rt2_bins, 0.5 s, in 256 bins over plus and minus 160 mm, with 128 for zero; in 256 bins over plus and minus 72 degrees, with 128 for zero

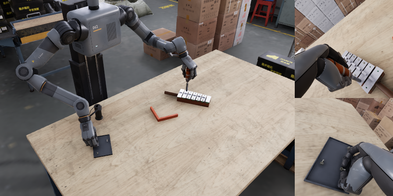R 417 -374 3, 13 21 -97, 72 -69 -5, 3, tips 17 33 108, 25 60 109, 6 44 75, -13 40 67. L 536 305 155, -4 2 -100, -100 0 4, 21, tips 17 -27 124, 25 -64 124, 6 -64 124, -14 -43 56. Base. Camera 1246 -891 991, -53 60 -59, 75 66 -1

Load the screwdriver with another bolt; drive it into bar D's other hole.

0 128 128 126 128 128 128 248 128 128 128 128 128 128 128 128 128 128 128 128 128 128 128 128 128 128 238 128 128 128 128 128 128 128 128 128 128 128 128 128 128 128
